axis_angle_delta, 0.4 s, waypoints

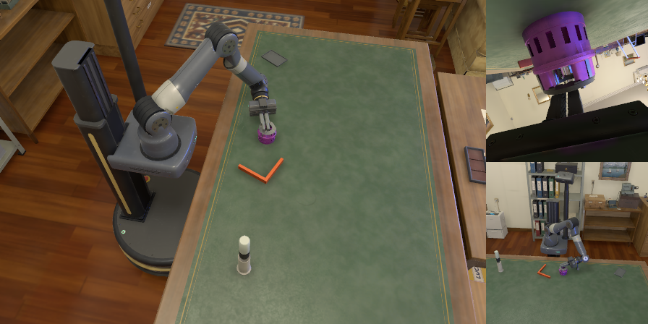R 462 146 82, 30 -93 -21, 95 31 1, 6. Base. Camera 555 -859 1205, -11 58 -80, 98 19 0

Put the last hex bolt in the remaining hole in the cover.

position: 0.0 -0.2 -0.1; rotation: 0.95 0.05 0.29 0.3; gripper: 0.0
base: 0.0 0.0 0.0
